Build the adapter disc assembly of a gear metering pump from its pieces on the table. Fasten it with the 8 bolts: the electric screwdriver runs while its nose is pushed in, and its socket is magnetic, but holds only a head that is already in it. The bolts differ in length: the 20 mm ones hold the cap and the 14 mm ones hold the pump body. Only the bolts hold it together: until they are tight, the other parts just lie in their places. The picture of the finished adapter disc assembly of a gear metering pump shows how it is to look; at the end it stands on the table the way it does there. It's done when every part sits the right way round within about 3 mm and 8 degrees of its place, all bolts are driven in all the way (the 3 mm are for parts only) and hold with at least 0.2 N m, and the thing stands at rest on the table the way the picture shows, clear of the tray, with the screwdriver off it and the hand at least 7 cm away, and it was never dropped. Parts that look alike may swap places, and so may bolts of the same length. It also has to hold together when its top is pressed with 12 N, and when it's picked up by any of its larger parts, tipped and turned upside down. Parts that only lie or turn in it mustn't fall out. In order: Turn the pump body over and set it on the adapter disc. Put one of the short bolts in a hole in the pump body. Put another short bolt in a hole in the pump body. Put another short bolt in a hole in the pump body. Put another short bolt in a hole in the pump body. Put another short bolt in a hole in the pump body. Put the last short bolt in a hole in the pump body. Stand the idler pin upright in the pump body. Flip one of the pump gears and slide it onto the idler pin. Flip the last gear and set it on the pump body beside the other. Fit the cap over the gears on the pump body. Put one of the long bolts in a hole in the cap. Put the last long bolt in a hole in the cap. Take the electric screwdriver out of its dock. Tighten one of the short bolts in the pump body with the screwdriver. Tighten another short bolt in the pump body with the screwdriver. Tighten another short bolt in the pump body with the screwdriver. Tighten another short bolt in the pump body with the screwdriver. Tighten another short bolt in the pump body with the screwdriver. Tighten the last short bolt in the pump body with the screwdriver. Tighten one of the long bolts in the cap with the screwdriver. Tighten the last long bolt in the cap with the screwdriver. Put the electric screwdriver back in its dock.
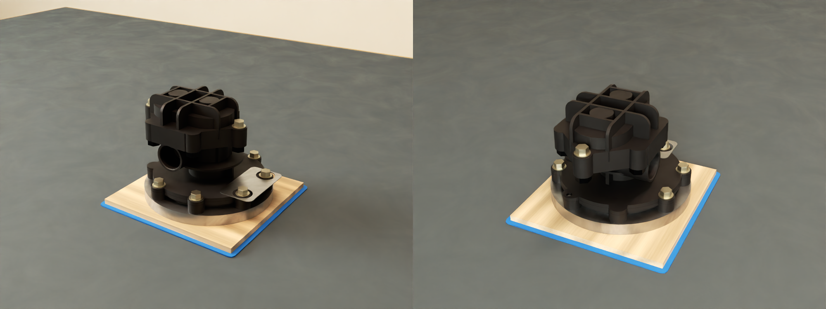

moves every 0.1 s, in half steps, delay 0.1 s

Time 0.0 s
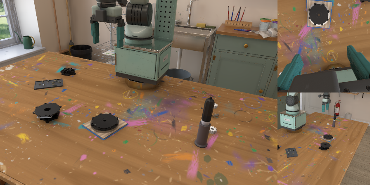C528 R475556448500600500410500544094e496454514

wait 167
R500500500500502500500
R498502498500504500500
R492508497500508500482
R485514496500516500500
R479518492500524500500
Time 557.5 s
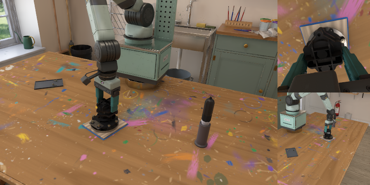C528 R474615435496600504575505435073e459491479

R502502500495500494500
hold
hold
hold
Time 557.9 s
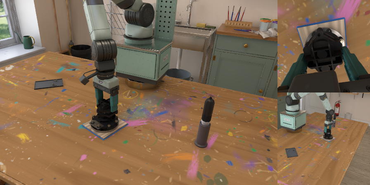C528 R474615435501600500576500435073e457491481

R500500498
hold
hold
hold
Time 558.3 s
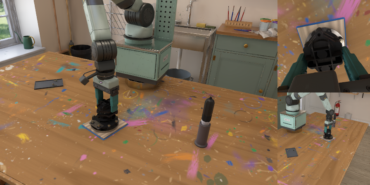C528 R474616435501600501576500435073e457491480

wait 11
R500500502
hold
hold
R500500500
R500502500
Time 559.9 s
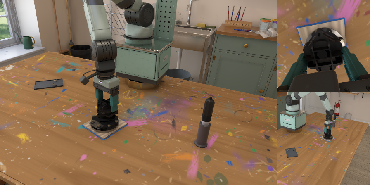C528 R474616435501600500576500435073e457491480

R500504500
R500504500
R500506500
R500506500
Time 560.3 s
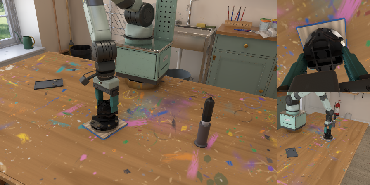C528 R474616435501600500576500435073e457491480

R500506500
R500506500
R500506500
R500504500
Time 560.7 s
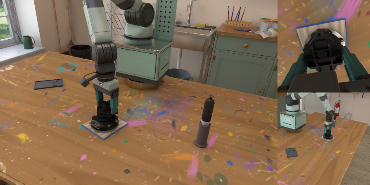C528 R474618435501600501576500435073e457492479

R500502500
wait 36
R500500500500500500519
hold
hold
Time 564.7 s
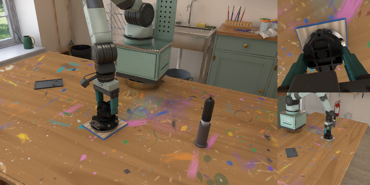C528 R474618435500600500576500435073e457493479

hold
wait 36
R500498500
R500494502
R498486502
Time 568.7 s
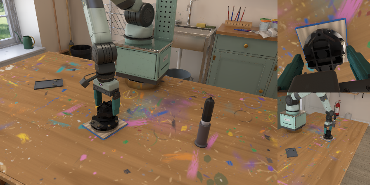C528 R474618435501600500576500435092e457493479

R496478502500500500460
R487470507500504500460
R474462517500510498460
R457466531500514498460
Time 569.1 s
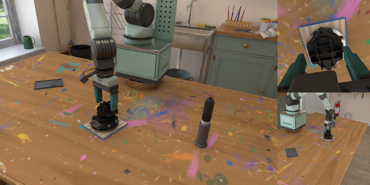C528 R473613436501600500575500434072e456489482

R442470539500518498464
R431478546500522498500
R421488553500526498500
R420498557500528498500
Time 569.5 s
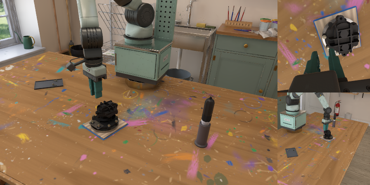C528 R460607444502600500565498424021e451483494

R420508561500526498500
R426514558500526498500
R426518560502526498500
R426522562502526498500
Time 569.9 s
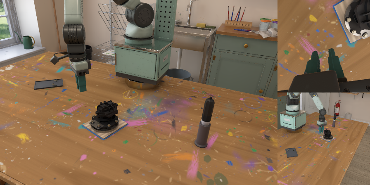C528 R443608457504600499548497412021e443483505

R429524566500526498500
R431524568500526498500
R431524568502526498500
R433522566502526496500
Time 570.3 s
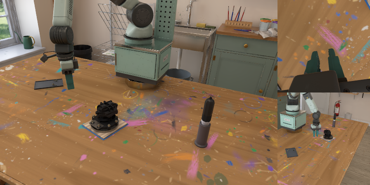C528 R427613472505600498529497404021e435486516

R433518568499526494500
R436518573499526494500
R438518575501526492500
R442516575501526490500
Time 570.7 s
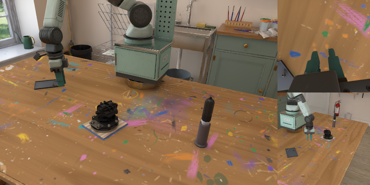C528 R412617487509600497510496401021e428491529

R446516578501526490500
R447516582501526490500
R446514580501524490500
R452516574501522490500
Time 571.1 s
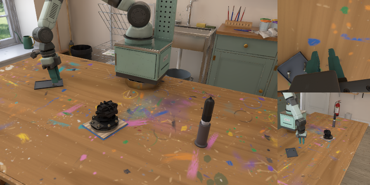C528 R400621504516599495490497401021e423499545

R460518561501520492500
R471518547501516494500
R480516534502510496500
R488514517502506498500
